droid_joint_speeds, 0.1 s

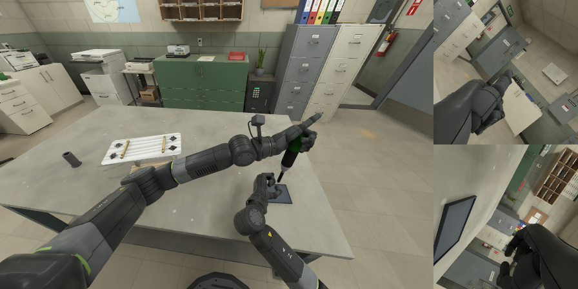R joints 16 13 -47 114 -58 -85 -16, 462 -182 883, 42 -89 -20, 91 42 0, 2, tips 17 35 106, 18 59 108, 7 44 72, -10 41 64, -21 40 58. L joints 65 9 -66 95 63 -15 84, 432 -238 1120, -37 -93 0, -92 37 -11, 0, tips 65 -95 80, 22 -33 65, 5 -36 72, -11 -33 71, -28 -43 75. Torso joints 277. Base. Head 7 38. Camera 105 10 1375, 75 10 -65, 13 -99 -1

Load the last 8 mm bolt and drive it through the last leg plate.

[0.00, 0.00, 0.00, 0.00, 0.00, 0.00, 0.00, 0.97, 0.000, 0.000, 0.000, 0.000, 0.000, 0.000, 0.000, 0.000, 0.000, 0.000, -0.010, 0.010, 0.000, -0.010, 0.008, -0.02, -0.04, 0.05, 0.01, -0.07, -0.06, 0.04, 0.99, 0.000, 0.000, 0.000, 0.000, 0.000, 0.000, 0.000, 0.000, 0.000, 0.000, 0.000, 0.000, 0.000, 0.000, 0.000, 0.000, 0.000, 0.000, 0.00, 0.00, 0.00]
